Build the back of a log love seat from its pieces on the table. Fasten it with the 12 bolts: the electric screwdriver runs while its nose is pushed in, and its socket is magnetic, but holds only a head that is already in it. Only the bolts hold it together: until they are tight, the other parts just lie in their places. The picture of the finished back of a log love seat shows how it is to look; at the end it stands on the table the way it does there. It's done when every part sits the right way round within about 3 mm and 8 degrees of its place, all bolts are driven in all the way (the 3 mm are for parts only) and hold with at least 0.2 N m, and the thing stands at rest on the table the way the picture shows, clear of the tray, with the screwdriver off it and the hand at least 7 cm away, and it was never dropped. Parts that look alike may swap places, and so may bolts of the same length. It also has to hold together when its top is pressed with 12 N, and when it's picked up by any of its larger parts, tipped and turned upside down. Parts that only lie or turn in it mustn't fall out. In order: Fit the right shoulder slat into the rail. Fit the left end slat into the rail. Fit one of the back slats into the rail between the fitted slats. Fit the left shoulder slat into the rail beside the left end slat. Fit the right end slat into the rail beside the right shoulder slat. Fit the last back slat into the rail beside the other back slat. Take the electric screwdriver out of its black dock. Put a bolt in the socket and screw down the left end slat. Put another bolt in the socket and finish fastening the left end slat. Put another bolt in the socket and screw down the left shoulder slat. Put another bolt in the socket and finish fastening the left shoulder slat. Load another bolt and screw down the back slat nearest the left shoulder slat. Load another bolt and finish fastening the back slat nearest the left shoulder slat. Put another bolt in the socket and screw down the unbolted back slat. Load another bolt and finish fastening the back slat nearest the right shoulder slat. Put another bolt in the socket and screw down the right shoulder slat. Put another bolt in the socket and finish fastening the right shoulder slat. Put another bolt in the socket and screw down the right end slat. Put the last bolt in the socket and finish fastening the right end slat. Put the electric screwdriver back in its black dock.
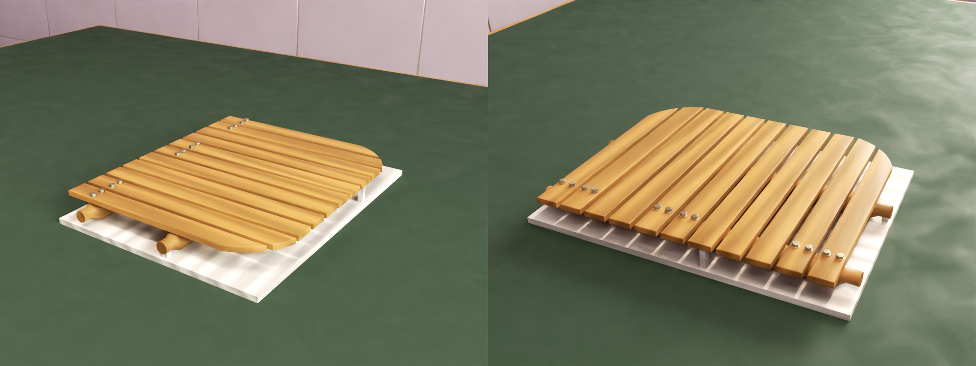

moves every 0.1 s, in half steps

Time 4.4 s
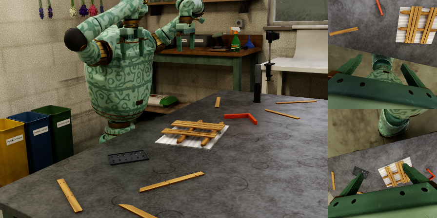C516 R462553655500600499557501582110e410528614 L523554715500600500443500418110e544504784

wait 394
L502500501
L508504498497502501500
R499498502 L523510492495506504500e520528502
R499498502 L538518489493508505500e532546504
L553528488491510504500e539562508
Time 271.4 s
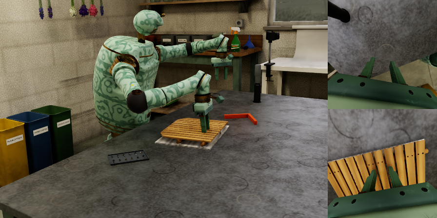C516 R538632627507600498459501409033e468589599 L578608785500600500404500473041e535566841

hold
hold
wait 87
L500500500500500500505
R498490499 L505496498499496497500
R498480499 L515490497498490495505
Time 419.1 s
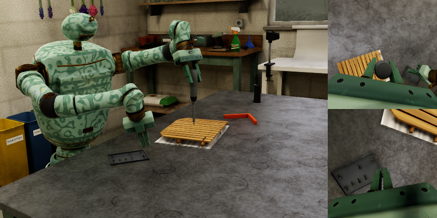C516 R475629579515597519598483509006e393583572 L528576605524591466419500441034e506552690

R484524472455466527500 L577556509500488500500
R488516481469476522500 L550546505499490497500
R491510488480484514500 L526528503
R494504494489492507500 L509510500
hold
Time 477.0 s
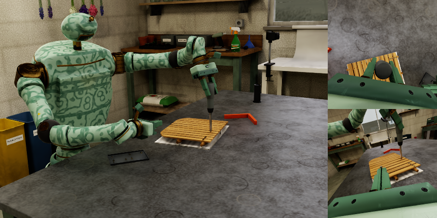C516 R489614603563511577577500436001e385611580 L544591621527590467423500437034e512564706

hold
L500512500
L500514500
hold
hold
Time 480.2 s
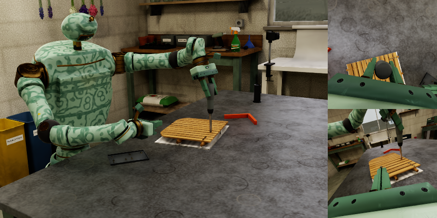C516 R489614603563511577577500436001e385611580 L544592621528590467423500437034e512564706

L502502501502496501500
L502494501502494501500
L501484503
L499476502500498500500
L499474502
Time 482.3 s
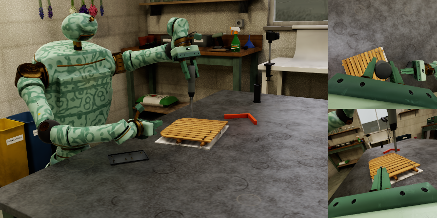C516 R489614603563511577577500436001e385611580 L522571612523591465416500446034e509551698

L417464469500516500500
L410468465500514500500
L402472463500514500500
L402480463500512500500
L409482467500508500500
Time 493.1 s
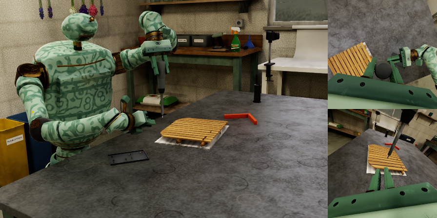C516 R481612595560534573575445464011e379607574 L494564602518591462410500457034e501543686

R480522486422466456500 L572514536500490500500
R481522485422462458503 L586518542500488500500e527530541
R482520487425456462500 L592520541500486500500
R482520487427452463497 L595524540501486498500
R482522487428448464500 L598524542501486498500
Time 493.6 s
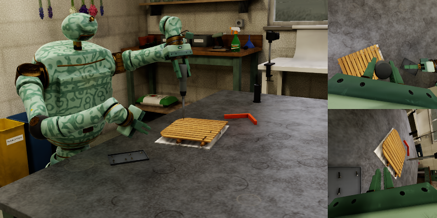C516 R476618591551560562548421538009e380604573 L518570612522591465415500447034e508550696

R481520485431444468500 L601524546500486500500
R481520485432438470500 L599528545500486500500
R479520484434434474500 L590536540500488500500
R478520483438432476500 L579546531498488499500
R478518483440428480500 L560546525498490499500
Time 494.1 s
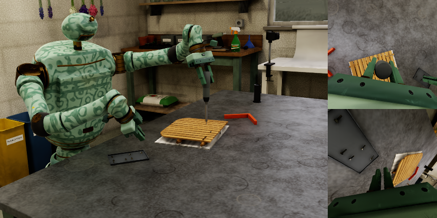C516 R471624586538581545491455589009e382601573 L542581621526591467422500438034e511558704

R479516484444426482500 L535534515
R479516484446422486500 L514516508
R478518485449420489500 L502504504
R480516486453418494500
R479514484455416498500e520496509
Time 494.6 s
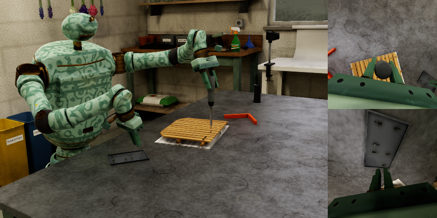C516 R467628582521594525427498569009e386598573 L545585623527591467423500437034e512561706

R479516484458414501500
R479516484460412505500
R480514482466416508500
R484512484472424509500
R486508488481440510500
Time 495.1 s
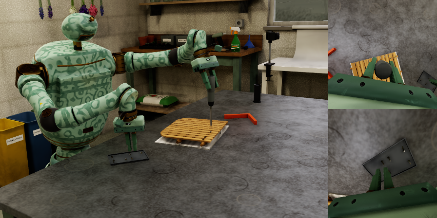C516 R462632578504600505400504501009e390598575 L545585623527591467423500437034e512561706

R489504491486458508500
R493502496493476505500
R496500500496490502500
hold
hold
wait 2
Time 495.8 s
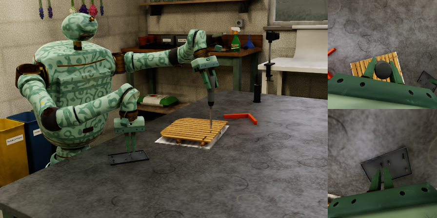C516 R461633577500600500401500486009e391597576 L545585623527591467423500437034e512561706

hold
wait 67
R499502502 L499498502
R499510502 L499502502
R499518502e501520510 L501508503
R501524503 L501510503
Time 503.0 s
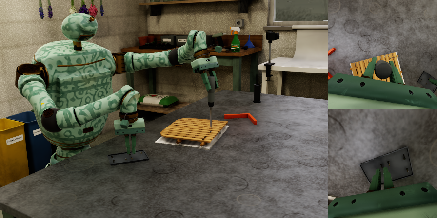C516 R461635577500600500401500486009e391599577 L545586623527591467423500437034e512562706

R499524502 L502510505
R497520501 L500506504
R497512501500500500497 L498504503
R500506500 L497504501
R500502500500500500495 L499506502
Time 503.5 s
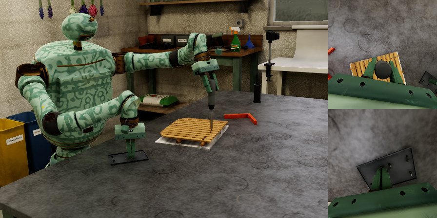C516 R461639577500600500401500486003e391602578 L546588623527591467423500437034e513563707

L497506501
L497504501
L497502501
hold
hold
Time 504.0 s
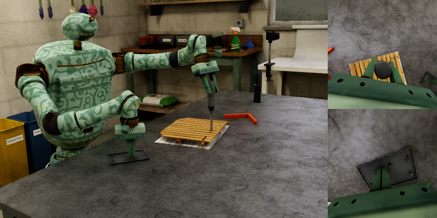C516 R461639577500600500401500486001e391602578 L546590623527590467423500437034e513564707

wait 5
R498498499
R498488499 L499502502
R498472499 L499504502
R501454503501504498500 L499508502
R503448506504512498500 L499512502
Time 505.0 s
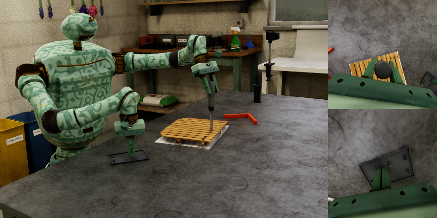C516 R461634577501600501401501487001e391599577 L545590623527590467423500437034e513564708

R507456508507528495500 L499512502
R512470511514544492500 L499512502
R518484517522564490500
R520490521529578489500e489510499 L502512501
R522492522534584492500
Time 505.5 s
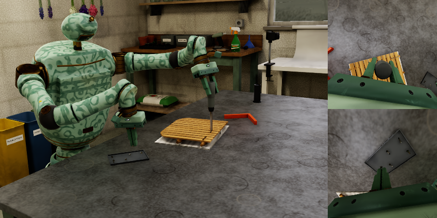C516 R464627581511599513406506533001e390596574 L545591624527590467423500437034e513565708

R523492520537584496500 L500512500
R523492520541584500500
R523490520545582502500
R523488520547580506500
R523488520550578510500 L500512500
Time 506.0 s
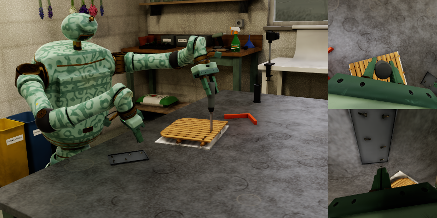C516 R470625586528590534454482587001e386598573 L545591623527590467423500437034e513565708

R524490523552576513500e491520504
R524488523556572515500 L502512501
R522488522558568519500
R520486521561566523500 L502514501
R520488521563564527500
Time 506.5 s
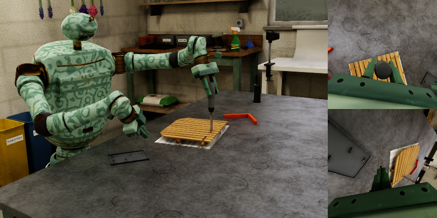C516 R476622591543574552517437575001e384602574 L545592623527590467423500437034e513565708

R520488521567560529500
R521488519569556532500
R521486519570552535500 L500514500
R523488520572548536500
R521486519571544538500 L500514500
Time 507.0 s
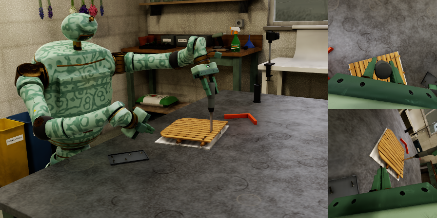C516 R482619596555551567562422508001e383606576 L545592623527590467423500437034e513565708

R521484519574540540500
R519484520576534541500
R519484520578528542500
R520486518575524542500
R519488515567518540500
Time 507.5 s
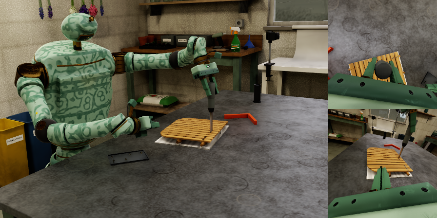C516 R486615601561526575578461450001e383609578 L545592623527590467423500437034e513565708

R515490511556512532500
R509492508538508522500
R505494503523504513500
hold
R500500500
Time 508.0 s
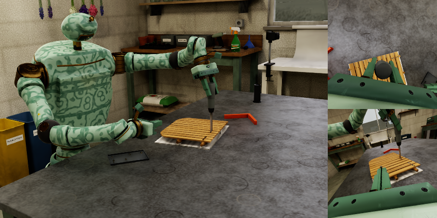C516 R489613603563511577577501436001e385611580 L545592623527590467423500437034e513565708

hold
hold
hold
hold
hold
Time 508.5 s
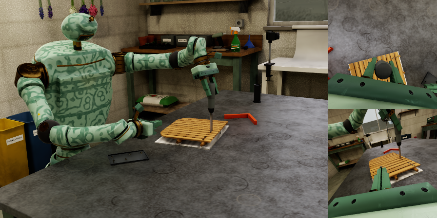C516 R489614603563511577577500436001e384611580 L545592623527590467423500437034e513565708

hold
hold
hold
hold
L500510500
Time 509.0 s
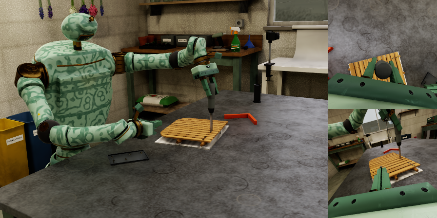C516 R489614603563511577577500436001e384611580 L545592623527590467423500436034e513565708

L500510500502500501500
hold
hold
hold
L501504503501498503500
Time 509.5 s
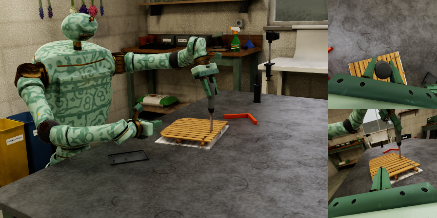C516 R489614603563511577577500436001e384611580 L545592623527590467423500437034e513565708

L501498503501494503500
L501488503
L499478502
L499478502
L496484502
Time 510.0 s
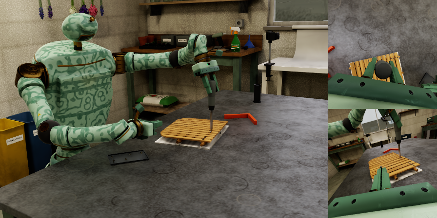C516 R489614603563511577577500436001e384611580 L546589623527591468424500435034e513563707

hold
hold
hold
L499496502
L499490502
L498484499
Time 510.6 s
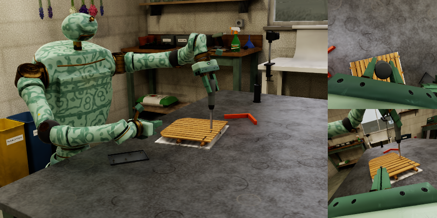C516 R489614603563511577577500436001e384611580 L546588624527591468424500434034e512563707

L492468498499500497500
L482454495499502497500
L469448489500504500500
L455452482500508500500
L442458476500512500500
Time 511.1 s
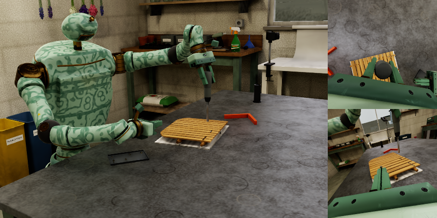C516 R489614603563511577577500436001e384611580 L540579621527591467423500437034e511557704

L431464472500514500500
L423468470500514500500
L421468469500514500500
L421468469500514500500
L418466470500514500500
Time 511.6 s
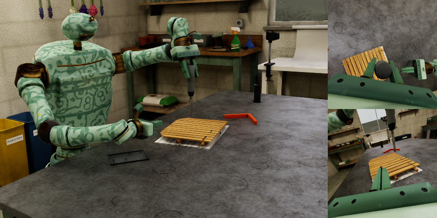C516 R489614603563511577577500436001e384611580 L523571614523591465416500446034e509551698

L410468468500514500500
L399468463500514500500
L398474461500514500500
L404480462500510500500
L425486469499506502500
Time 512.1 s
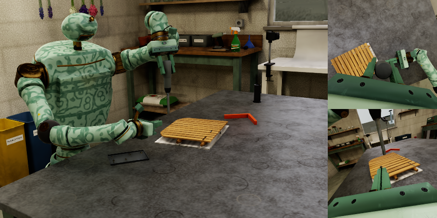C516 R489614603563511577577500436001e384611580 L497564604519591462410501457034e503544688

L450490479497504501500
L475492491
L489496499500502500500
hold
L499498502
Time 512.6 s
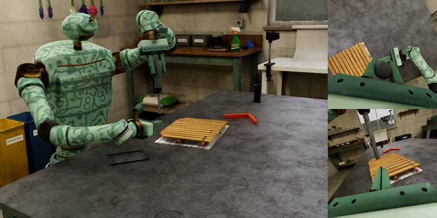C516 R489614603563511577577500436001e384611580 L490563601517591462409500459034e500542685

hold
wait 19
R499496502
R500488504
R499480506
R499478506
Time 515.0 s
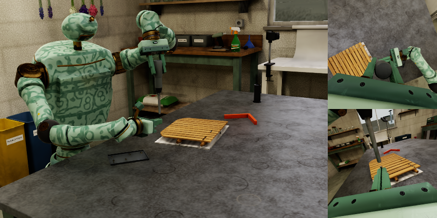C516 R489612603563511577577500436001e384610580 L490563601517591462409500459034e500542685

R498482503
R499486502
R499488502
R499490502
R499490502
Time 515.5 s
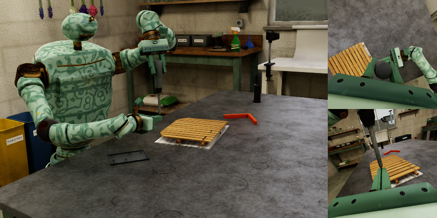C516 R489608604563511577577500436001e384609579 L490563601517591462409500459034e500542685

R499490502
R499486502
R497484501
R498480499
R500482500
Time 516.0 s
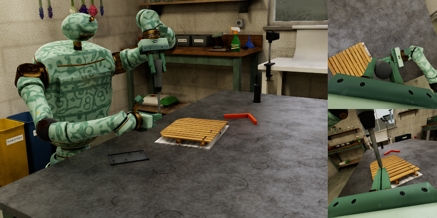C516 R489606603563512576577500436001e384608578 L490562601517591461409500459034e500542685

R499484502
hold
hold
R499496502
R499502502
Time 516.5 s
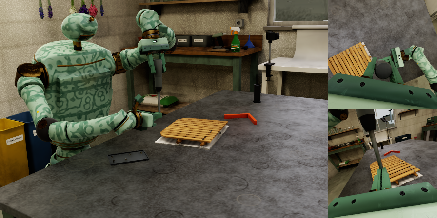C516 R489606604563512576577500436002e384608578 L490562601518591462409500459034e500542685

R499504502
hold
hold
R499498502
hold
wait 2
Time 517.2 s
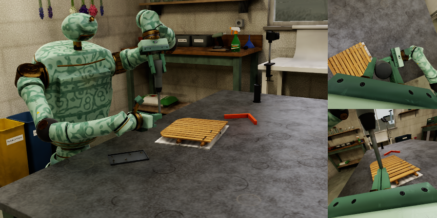C516 R489607604563512577577500436000e384608578 L490563601517591462409500459034e500542685

hold
hold
hold
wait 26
R499498502501500498514
hold
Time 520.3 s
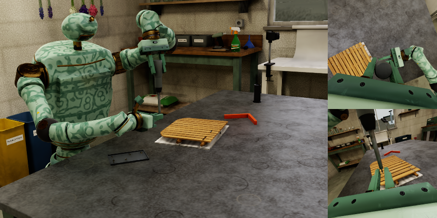C516 R489606604563511577577500436014e384609578 L490563601517591462409500459034e500542685

hold
hold
R497500498
R494500494
R487502486495500497500
R475506475483498490503
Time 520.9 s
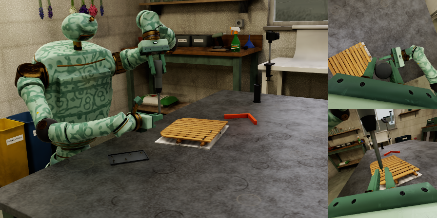C516 R488607602563511577577499436014e383609578 L490563601517591462409500459034e500542685

R467510465469494482496 L499496502
R468514471450490471500 L502496501
R474518481432484462500 L510500506500498500500
R477520487423476457500 L528504516500496500500
R478520485422470456500 L550508526500492500500
